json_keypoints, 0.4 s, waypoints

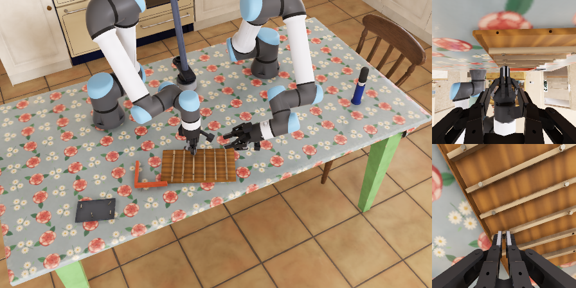R 451 -153 805, 1 0 -100, 71 -71 1, 6. L 512 -17 853, -39 -84 -37, 90 -43 1, 48. Camera 1603 -565 2151, -62 28 -73, 42 91 -1
{"right": {"points": [450.1, -153.1, 924.8, 442.2, -143.8, 804.7, 460.4, -162.1, 804.9]}, "left": {"points": [558.7, 84.1, 897.5, 542.3, -31.1, 852.8, 480.9, -2.3, 852.4]}}

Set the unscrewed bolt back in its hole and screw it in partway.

{"right": {"points": [449.9, -153.1, 924.9, 444.6, -146.0, 804.8, 458.8, -160.2, 805.1]}, "left": {"points": [558.6, 84.3, 897.8, 542.3, -30.8, 852.8, 480.9, -2.1, 852.5]}}
